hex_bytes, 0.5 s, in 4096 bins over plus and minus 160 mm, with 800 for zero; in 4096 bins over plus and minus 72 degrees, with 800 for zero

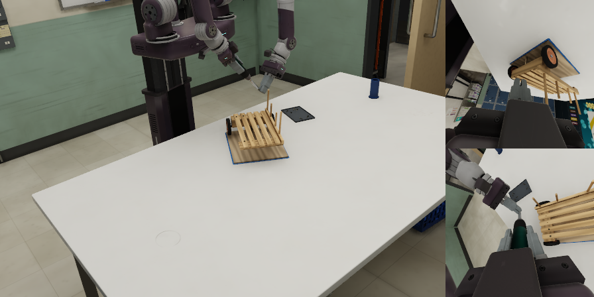R 25 507 1633, 51 77 40, 9 42 -91, 31. L 119 637 1709, -52 76 -39, 61 1 -79, 2. Base. Camera 794, -4 47 88, 100 8 0

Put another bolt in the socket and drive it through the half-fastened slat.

800800800800800800C667A17FC7EF815805807F5A800800800
